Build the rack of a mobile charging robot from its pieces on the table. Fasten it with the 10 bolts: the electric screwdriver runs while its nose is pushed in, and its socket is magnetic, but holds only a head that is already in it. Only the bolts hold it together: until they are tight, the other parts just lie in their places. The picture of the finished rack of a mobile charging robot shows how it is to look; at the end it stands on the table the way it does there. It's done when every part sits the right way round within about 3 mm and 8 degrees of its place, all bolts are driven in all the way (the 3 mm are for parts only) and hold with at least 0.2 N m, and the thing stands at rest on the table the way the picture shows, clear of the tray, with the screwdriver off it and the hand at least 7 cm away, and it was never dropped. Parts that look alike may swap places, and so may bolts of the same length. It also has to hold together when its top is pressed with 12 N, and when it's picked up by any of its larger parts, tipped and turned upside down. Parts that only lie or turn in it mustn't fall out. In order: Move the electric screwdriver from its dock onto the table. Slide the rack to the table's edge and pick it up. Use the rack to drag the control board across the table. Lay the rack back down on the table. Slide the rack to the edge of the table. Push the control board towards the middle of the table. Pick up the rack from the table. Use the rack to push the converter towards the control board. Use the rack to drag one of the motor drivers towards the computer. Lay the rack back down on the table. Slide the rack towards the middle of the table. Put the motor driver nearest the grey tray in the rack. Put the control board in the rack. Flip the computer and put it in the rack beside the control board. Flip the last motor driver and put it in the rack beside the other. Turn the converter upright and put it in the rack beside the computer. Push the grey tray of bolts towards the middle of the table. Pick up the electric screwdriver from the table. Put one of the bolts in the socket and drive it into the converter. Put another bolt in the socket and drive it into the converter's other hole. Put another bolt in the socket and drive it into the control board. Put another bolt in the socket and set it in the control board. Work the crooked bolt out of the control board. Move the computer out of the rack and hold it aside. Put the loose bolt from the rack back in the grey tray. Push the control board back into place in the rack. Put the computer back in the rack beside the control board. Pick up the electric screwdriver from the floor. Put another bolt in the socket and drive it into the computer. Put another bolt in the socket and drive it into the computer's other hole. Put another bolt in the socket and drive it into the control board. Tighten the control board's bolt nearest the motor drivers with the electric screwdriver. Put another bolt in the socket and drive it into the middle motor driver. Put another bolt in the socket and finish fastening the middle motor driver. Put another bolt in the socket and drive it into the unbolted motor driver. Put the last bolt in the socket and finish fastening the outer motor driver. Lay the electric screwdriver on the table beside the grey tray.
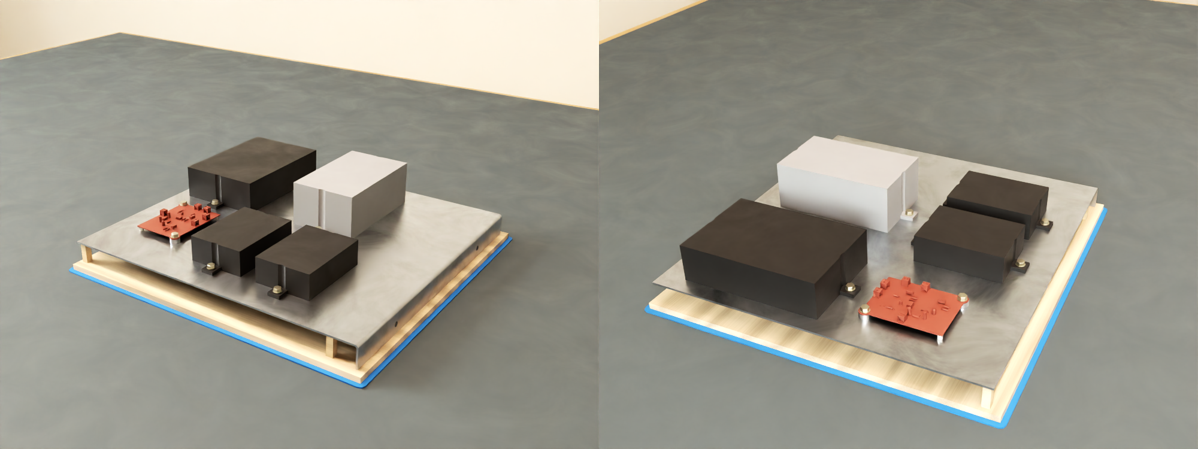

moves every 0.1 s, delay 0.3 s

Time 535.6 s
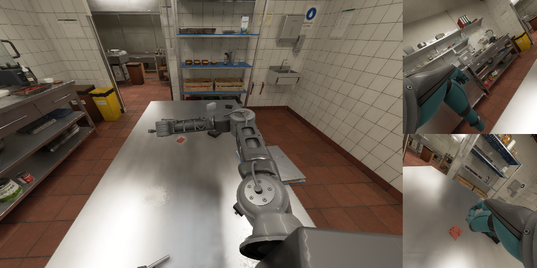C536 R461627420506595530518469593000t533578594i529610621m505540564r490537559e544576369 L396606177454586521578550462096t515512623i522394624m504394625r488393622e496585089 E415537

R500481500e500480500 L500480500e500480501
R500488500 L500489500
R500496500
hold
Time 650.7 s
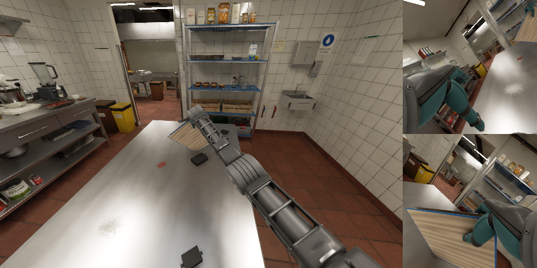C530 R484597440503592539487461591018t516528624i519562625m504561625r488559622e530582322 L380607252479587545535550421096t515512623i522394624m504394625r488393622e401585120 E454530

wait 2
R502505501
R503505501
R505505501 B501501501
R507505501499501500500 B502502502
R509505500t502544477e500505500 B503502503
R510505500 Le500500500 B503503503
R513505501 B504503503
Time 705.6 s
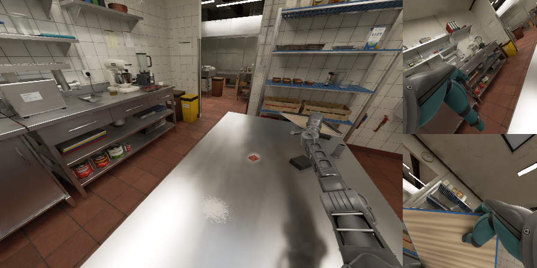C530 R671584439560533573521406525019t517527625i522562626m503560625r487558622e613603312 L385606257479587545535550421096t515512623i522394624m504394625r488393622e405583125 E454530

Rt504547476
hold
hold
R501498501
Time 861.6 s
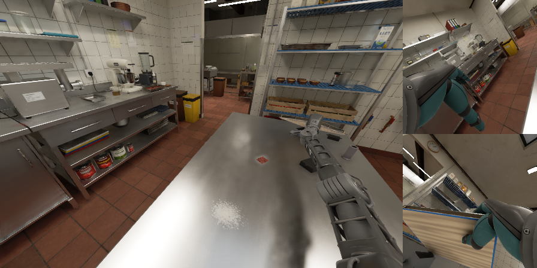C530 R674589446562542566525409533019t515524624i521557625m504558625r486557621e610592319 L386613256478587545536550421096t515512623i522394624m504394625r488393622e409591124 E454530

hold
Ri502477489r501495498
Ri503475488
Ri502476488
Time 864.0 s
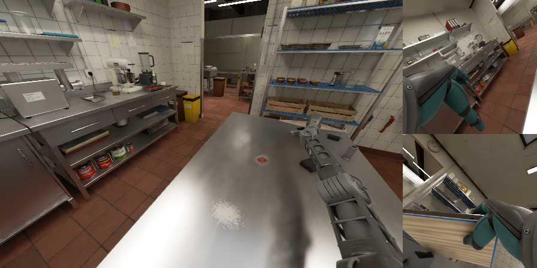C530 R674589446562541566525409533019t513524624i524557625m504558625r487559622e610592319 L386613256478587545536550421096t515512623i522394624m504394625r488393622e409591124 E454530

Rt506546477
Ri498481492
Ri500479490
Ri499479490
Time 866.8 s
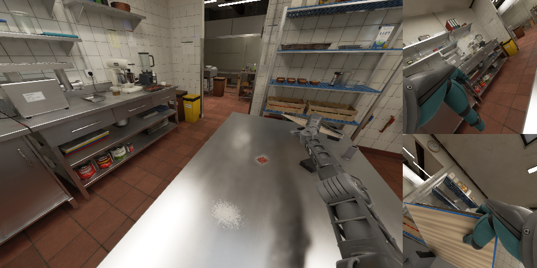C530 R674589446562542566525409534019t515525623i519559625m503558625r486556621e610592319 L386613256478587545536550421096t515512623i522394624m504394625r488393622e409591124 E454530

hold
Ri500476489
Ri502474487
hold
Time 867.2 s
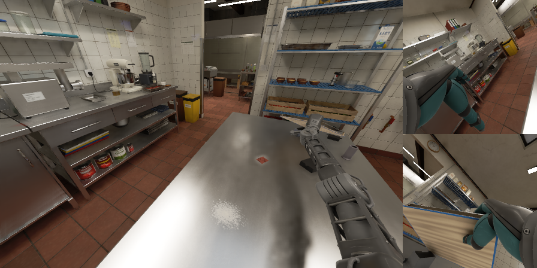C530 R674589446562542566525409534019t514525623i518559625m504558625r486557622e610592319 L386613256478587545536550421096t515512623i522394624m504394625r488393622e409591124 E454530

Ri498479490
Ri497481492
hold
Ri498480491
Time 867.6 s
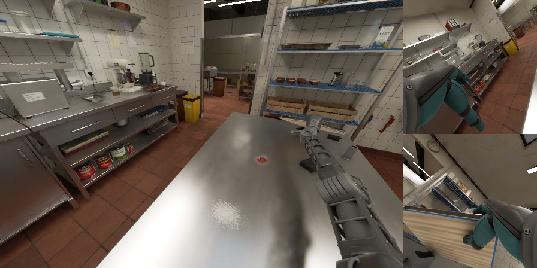C530 R674589446562542566525409534019t513524623i523558625m504558625r486558622e610592319 L386613256478587545536550421096t515512623i522394624m504394625r488393622e409591124 E454530

Rt505545478i500476489
hold
Ri499477489
Ri499479490
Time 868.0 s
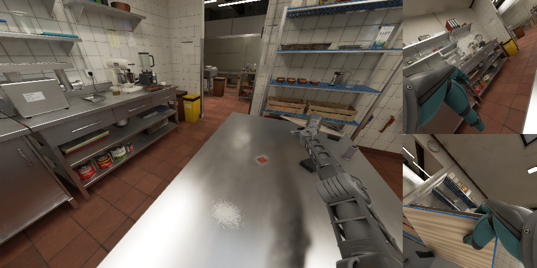C530 R674589446562542566525409534019t514525623i520559625m504558625r486557622e610592319 L386613256478587545536550421096t515512623i522394624m504394625r488393622e409591124 E454530

hold
hold
Ri503474488
Ri503473487
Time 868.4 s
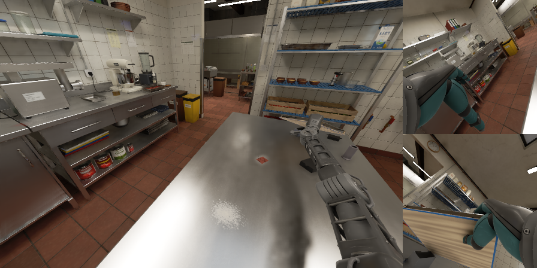C530 R674589446562542566525409534019t513525623i518558625m504558625r486557622e610592319 L386613256478587545536550421096t515512623i522394624m504394625r488393622e409591124 E454530

Ri502474488
Ri500477489
Ri499479490
hold
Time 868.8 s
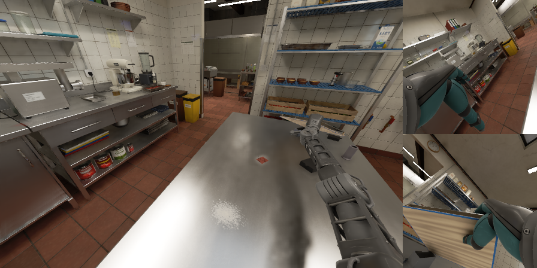C530 R674589446562542566525409534019t514525623i521558625m504558625r486557622e610592319 L386613256478587545536550421096t515512623i522394624m504394625r488393622e409591124 E454530

Ri502475488
Ri503473487
Rr501497499
Ri500477489
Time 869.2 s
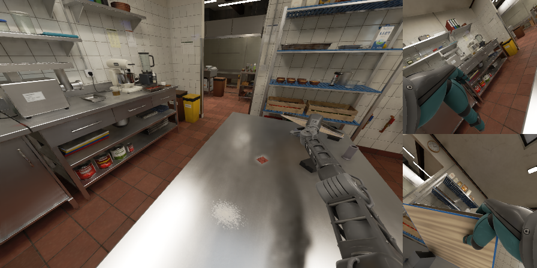C530 R674589446562542566525409534019t514525623i516559625m503558625r486556621e610592319 L386613256478587545536550421096t515512623i522394624m504394625r488393622e409591124 E454530

Ri498480491r501495498
Ri498481491
hold
Ri496483492
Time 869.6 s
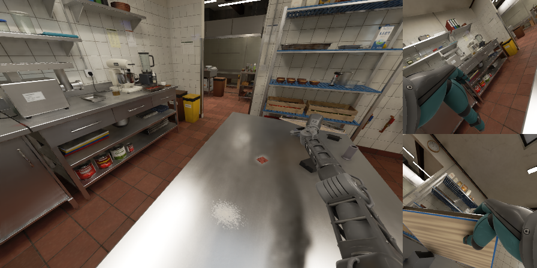C530 R674589446562542566525409534019t513524623i522558625m504558625r487558622e610592319 L386613256478587545536550421096t515512623i522394624m504394625r488393622e409591124 E454530

Rt506546477
hold
Ri496481491
R500498501499499501500t507545477
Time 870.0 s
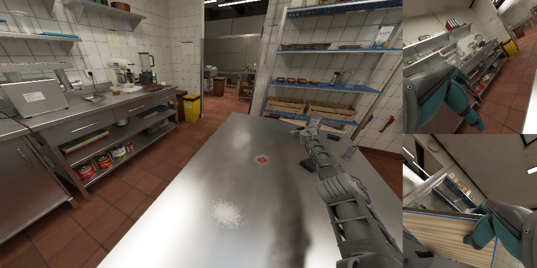C530 R674589446562542566525409534019t513524623i524558625m504558625r487558622e610592319 L386613256478587545536550421096t515512623i522394624m504394625r488393622e409591124 E454530

R501498501497499503500i498479490
R501497501495499504500i502475488
R501497501494499504500t504544478
R500498501494498504500i495481492
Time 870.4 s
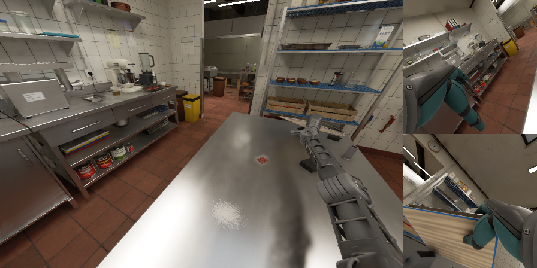C530 R674589446561543566526410535019t514525623i517559625m503558625r487556622e610592319 L386613256478587545536550421096t515512623i522394624m504394625r488393622e409591124 E454530

R500499500494498505500i496479491
R500500500494498506500i496477490
R499501500493499506500i497475489m501491497
R499501501494499505500t501542478i499471487
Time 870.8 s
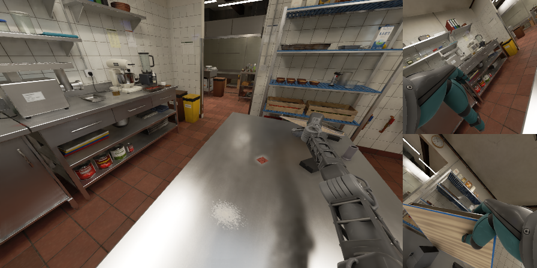C530 R674589446558550564530414541019t517526623i524560626m503559625r487557622e612591318 L386613256478587545536550421096t515512623i522394624m504394625r488393622e409591124 E454530

Rt501542478i494475489m501489496
hold
R498506499i496474488
Rt501541479i496472488
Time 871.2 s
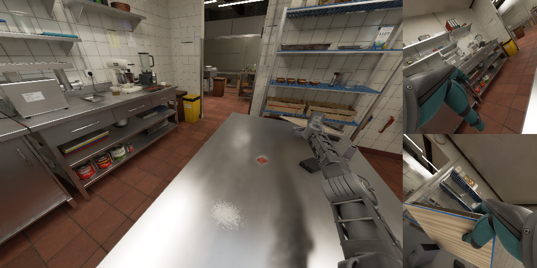C530 R674587446556554562532416545019t517527623i525562626m504560626r487558622e612590318 L386613256478586545536550421096t515512623i522394624m504394625r488393622e409591124 E454530

Ri498471487
Ri499470486
Rt500541479
hold
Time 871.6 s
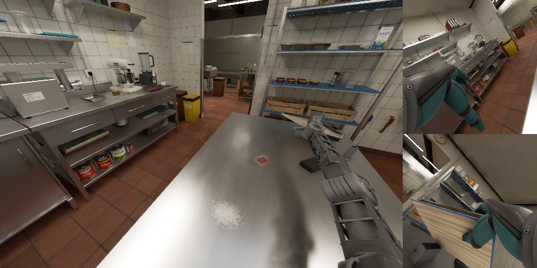C530 R674588445556555562532417545018t518528623i521563626m504560626r487556621e612590318 L386613256478587545536550421096t515512623i522394624m504394625r488393622e409591124 E454530

Ri497471487
Ri497472487
hold
Rt499541479
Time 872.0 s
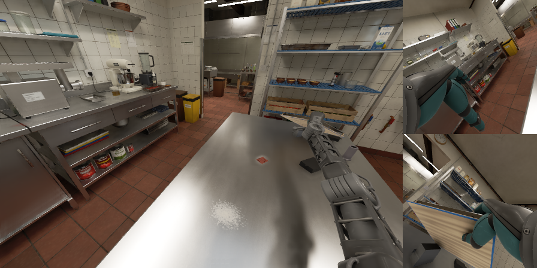C530 R674588445556555562532416545019t517528623i523562626m504560626r487557622e612590318 L386613256478587545536550421096t515512623i522394624m504394625r488393622e409591124 E454530

R499504500495498505500i498471487m501488495
R499504500493498507500
R499504500492498508500
R499505500492498508500i498470486
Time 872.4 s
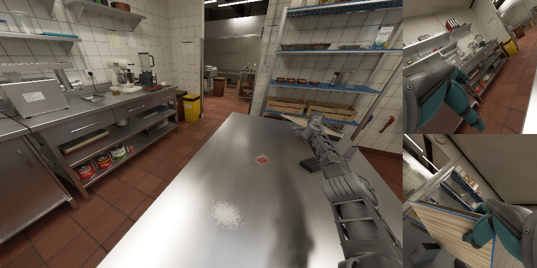C530 R674588445556555562532417545019t517528623i521563626m504560626r487557622e612590318 L386613256478587545536550421096t515512623i522394624m504394625r488393622e409591124 E454530

R498506499492498505500t499539480i498468486
Ri498468486m501485494
R498505498494499504500i498469487
Rm501483493
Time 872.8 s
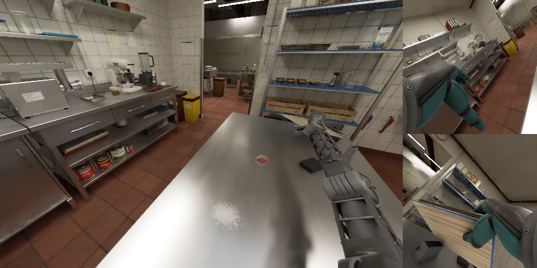C530 R674588446552560561535420549019t517530623i521566627m504563627r486559622e612588318 L386613256478587545536550421096t515512623i522394624m504394625r488393622e409591124 E454530

hold
Rt498536481i497467486
Ri497466486
Ri497467487
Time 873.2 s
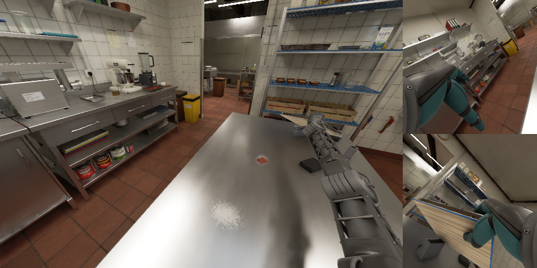C530 R673589446552561560535421550019t516532622i522568627m504565627r486561623e611588319 L386613256478587545536550421096t515512623i522394624m504394625r488393622e409591124 E454530

hold
Rt498536482i497466486
Ri497465485
R500501496m501481492
hold
R499501496t497535482
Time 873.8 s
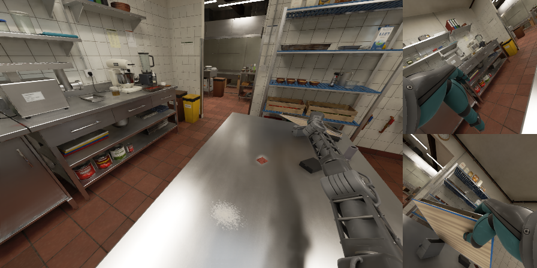C530 R673589446552561560535421550019t516532622i522568627m504565627r486561623e611588319 L386613256478586545536550421096t515512623i522394624m504394625r488393622e409591124 E454530

R495498497494500505500r502491496
R490495498492501506500
R486494499492501506500
R484494499492500507500i498464484r502491497
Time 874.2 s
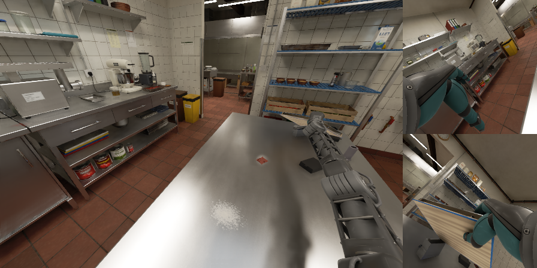C530 R673589446552561560535421550019t516532622i521568627m503565627r486561623e611588318 L386613256478587545536550421096t515512623i522394624m504394625r488393622e409591124 E454530

R484494498492500509500
R484493498t498535483
R483494499492499510500
R482495499491499510500
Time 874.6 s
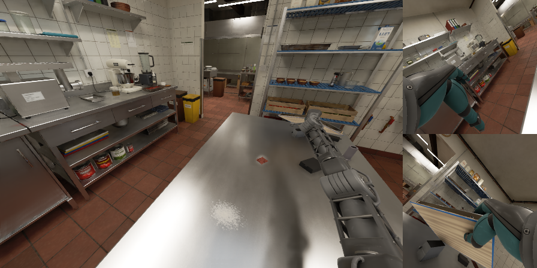C530 R668585446553564556537423552019t514531622i521567627m503565627r487562622e611587319 L386613256478587545536550421096t515512623i522394624m504394625r488393622e409591124 E454530

R482495500492499510500
R481496500492499509500
R481496500492499509500
R480496500492499509500t500535483
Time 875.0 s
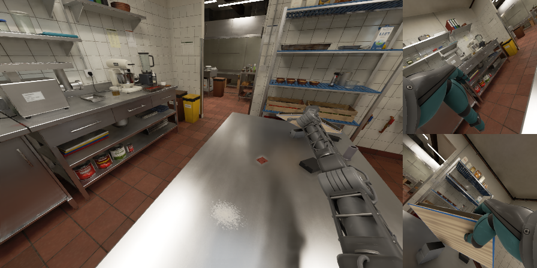C530 R664581447552568552541427555019t513531623i521566627m503565627r487562623e609586320 L386613256478587545536550421096t515512623i522394624m504394625r488393622e409591124 E454530

R480496500492499510500
R481496500493499510500m502480491
R485499499494498509500
hold
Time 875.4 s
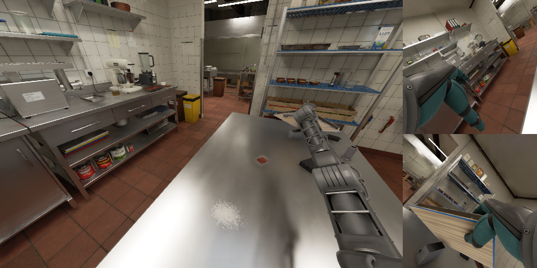C530 R658578447551571548544430557019t513531622i521566627m503565627r487563623e605584323 L386613256478587545536550421096t515512623i522394624m504394625r488393622e409591124 E454530

Rr501490496
Rt501535483
hold
Rr501491497
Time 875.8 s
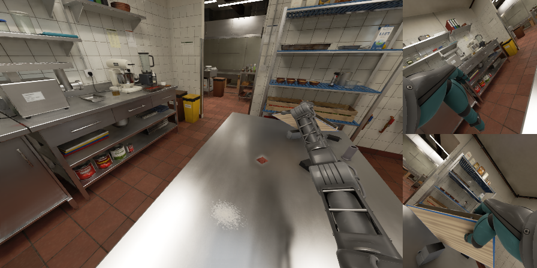C530 R655577447550573546545432558019t513531622i521566627m503565627r487563623e602583325 L386613256478587545536550421096t515512623i522394624m504394625r488393622e409591124 E454530

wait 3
Rt501534484
Ri498465484
hold
hold
Rt502534484
hold
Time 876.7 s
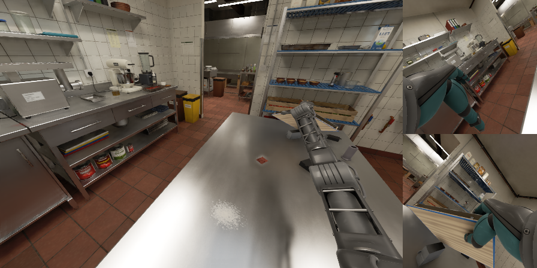C530 R655577448550573546545432558019t513531622i521566627m503565627r486563622e602583325 L386613256478587545536550421096t515512623i522394624m504394625r488393622e409591124 E454530

Rm501479491
hold
hold
hold
Rm503479490
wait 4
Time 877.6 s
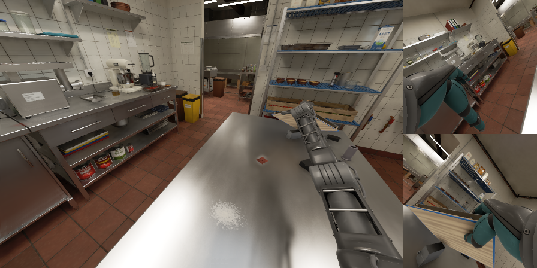C530 R655577448550573546545432558019t513531623i522566627m503565627r486563622e602583325 L386613256478587545536550421096t515512623i522394624m504394625r488393622e409591124 E454530

Rt503534484
Rt503534485
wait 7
Rt503534485i497465483
hold
hold
hold
Rt504533485i497465483
hold
hold
Rm501478489
hold
hold
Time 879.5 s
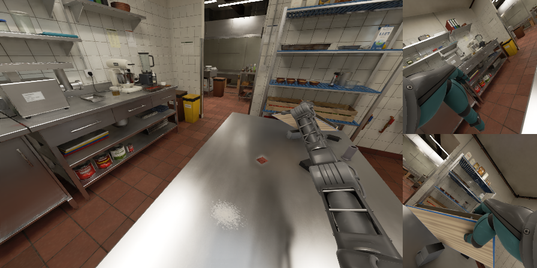C530 R655577448550573546545432558019t514531623i522566627m504565627r486563622e602583325 L386613256478587545536550421096t515512623i522394624m504394625r488393622e409591124 E454530

Ri498464483
hold
hold
Rr502492497
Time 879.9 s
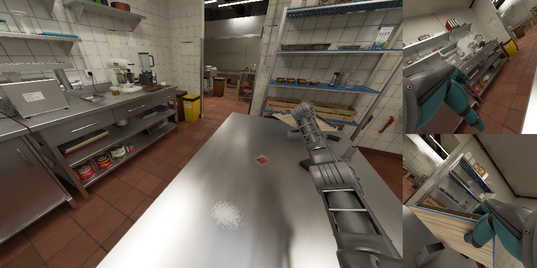C530 R655577447550573546545432558019t514531623i521566627m503564627r486563622e602583325 L386613256478587545536550421096t515512623i522394624m504394625r488393622e409591124 E454530

hold
hold
Ri499464482
hold
Rt503533486
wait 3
Rt504533486
hold
hold
Rm502478489
hold
hold
Rr501493498
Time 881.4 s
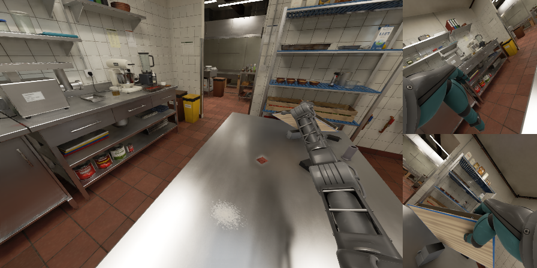C530 R655577448550573546545432558019t514531623i521566627m503564626r487562622e602583325 L386613256478587545536550421096t515512623i522394624m504394625r488393622e409591124 E454530

Rt503532486i499463482
hold
hold
hold
hold
hold
hold
hold
hold
Rm503477488
Rt503532487
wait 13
Ri499463481
hold
hold
hold
hold
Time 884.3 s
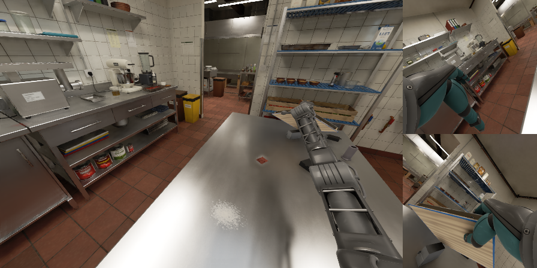C530 R655577448550573546545432558019t514530623i520566627m502564626r487562622e602583324 L386613256478587545536550421096t515512623i522394624m504394625r488393622e409591124 E454530

Rt504532486
hold
Rm503477487r500493498
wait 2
Rm505477487
Rt503532486i499462481
Rm503477488
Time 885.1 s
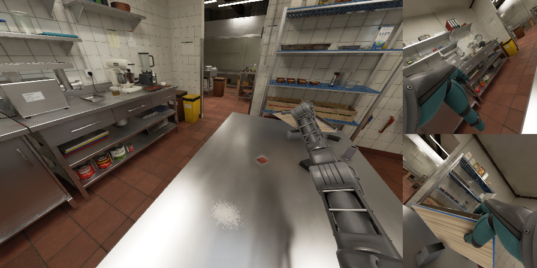C530 R655577448550573546545432558019t514530623i520566626m499563626r486561622e602583325 L386613256478587545536550421096t515512623i522394624m504394625r488393622e409591124 E454530

Ri498463481m498478489
Rt504533486
Ri498464482
hold
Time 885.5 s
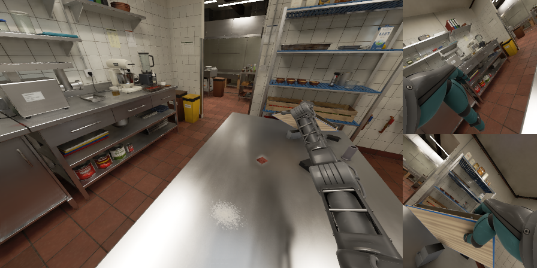C530 R655577448551573546545432558019t514530623i521565626m509564626r486562622e602583324 L386613256478587545536550421096t515512623i522394624m504394625r488393622e409591124 E454530

hold
hold
Rt505533486
Rr502492498
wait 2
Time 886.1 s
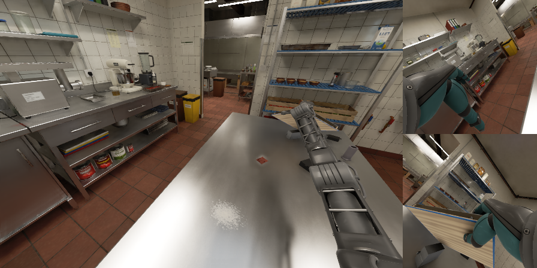C530 R655577448551573546545432558019t514530623i521565626m509564626r486563622e603583324 L386613256478587545536550421096t515512623i522394624m504394625r488393622e409591124 E454530

Rr501492497
Rt505533486
Rm496477488
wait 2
Rt506533486m496476488
hold
Rm499477488
Rt505533486i500462481m505481491
Rt504533486m506482491r501496499
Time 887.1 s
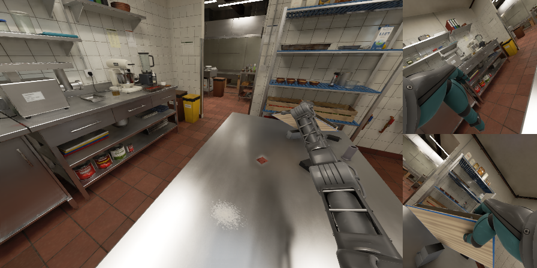C530 R655577448551573546545432558019t515530623i521565626m506564626r487562622e602583324 L386613256478587545536550421096t515512623i522394624m504394625r488393622e409591124 E454530

Rm506481490
hold
Rm502479489r501494498
Ri499463481
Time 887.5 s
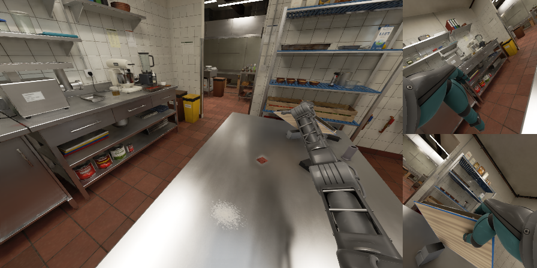C530 R655577447550573546545433558019t515530623i519565626m502562626r487560622e602583325 L386613256478587545536550421096t515512623i522394624m504394625r488393622e409591124 E454530

Rm498478488
Ri498464482m496477488
hold
hold
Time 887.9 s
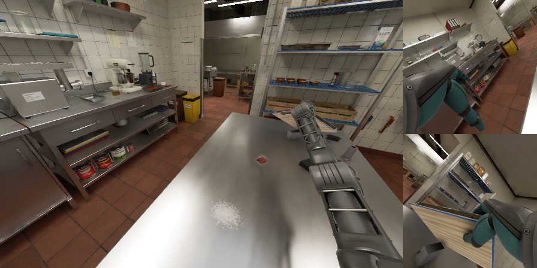C530 R655577447551573546545432558019t515530623i521565626m509564626r488561622e602583325 L386613256478587545536550421096t515512623i522394624m504394625r488393622e409591124 E454530

Ri499463481m503480490
Ri499462481
Rt504533486
hold
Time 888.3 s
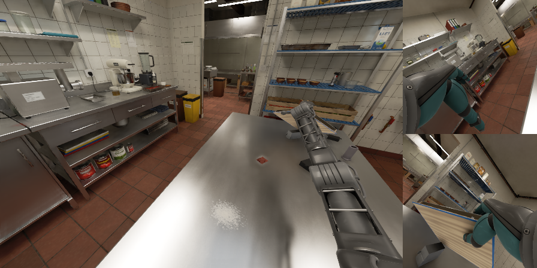C530 R655577447550573546545432558019t515530623i520565626m500562625r487560622e603583325 L386613256478587545536550421096t515512623i522394624m504394625r488393622e409591124 E454530

hold
hold
hold
hold
Rt503533486
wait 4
Rr500494498
Rm504480490
hold
Rt503533486
Rm506480490
hold
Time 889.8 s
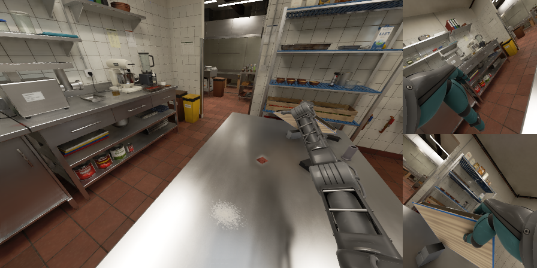C530 R655577448550573546545432558019t514530623i520565626m499562625r486560622e602583325 L386613256478587545536550421096t515512623i522394624m504394625r488393622e409591124 E454530

Rt502533486
hold
Ri498463481
hold
hold
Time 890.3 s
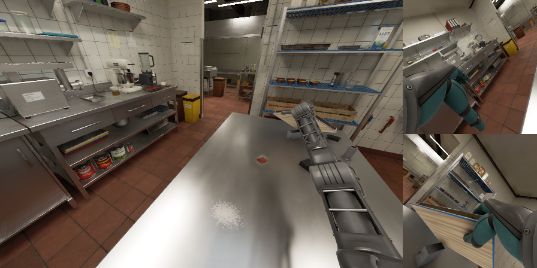C530 R655577447550573546545432558019t514530623i521565627m504563625r486561622e602583324 L386613256478587545536550421096t515512623i522394624m504394625r488393622e409591124 E454530

hold
hold
Rt503533486
hold
Rm501479490
hold
hold
hold
hold
hold
hold
Ri498463481
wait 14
Rt502533486
hold
hold
hold
hold
hold
hold
L498497500
Re494487504 L498493500e500493500
R495506498e496485502 L498489500e500488500
